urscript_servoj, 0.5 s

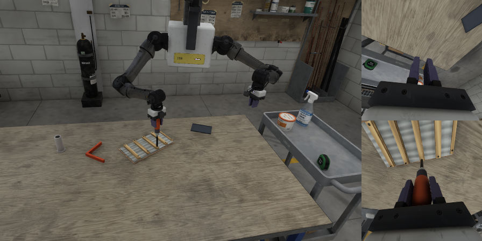R joints 42 34 -52 101 53 -101 8, 500 -192 205, 1 1 -100, -67 74 0, 35. L joints 41 61 -36 115 73 -106 159, 448 370 334, 0 0 -100, -88 -47 0, 14. Torso joints 461. Base. Camera 1647 -128 969, -84 5 -54, 2 100 6
servoj([0.7272, 0.5936, -0.8995, 1.7657, 0.9286, -1.7659, 0.1335]) # right
rq_move(161) # right
servoj([0.7158, 1.0641, -0.6363, 2.0013, 1.2814, -1.8551, 2.7664]) # left
rq_move(217) # left
set_torso([0.461])
set_base([0.000, 0.000, 0.0000])

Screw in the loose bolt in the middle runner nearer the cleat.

servoj([0.7167, 0.5963, -0.9042, 1.7645, 0.9229, -1.7575, 0.1326]) # right
rq_move(255) # right
servoj([0.7149, 1.0655, -0.6358, 2.0033, 1.2826, -1.8552, 2.7675]) # left
